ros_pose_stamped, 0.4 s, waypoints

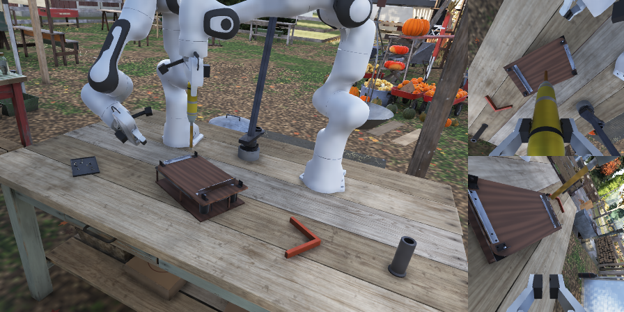R 465 -217 185, 0 89 -46, 61 37 70, 8. L 396 -59 380, 0 1 -100, -75 -66 -1, 34. Camera 1263 511 648, -82 -38 -43, -45 89 8
right_pose: {position: {x: 0.4646, y: -0.2175, z: 0.1849}, orientation: {x: -0.274, y: -0.810, z: -0.491, w: 0.166}}
right_gripper: {position: 0.0081}
left_pose: {position: {x: 0.3964, y: -0.0586, z: 0.3800}, orientation: {x: -0.912, y: 0.411, z: 0.000, w: 0.005}}
left_gripper: {position: 0.0338}

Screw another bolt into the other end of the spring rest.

right_pose: {position: {x: 0.4798, y: -0.2922, z: 0.1742}, orientation: {x: -0.088, y: -0.910, z: -0.404, w: 0.040}}
right_gripper: {position: 0.0090}
left_pose: {position: {x: 0.3502, y: -0.0981, z: 0.3618}, orientation: {x: -0.911, y: 0.412, z: 0.001, w: 0.005}}
left_gripper: {position: 0.0000}
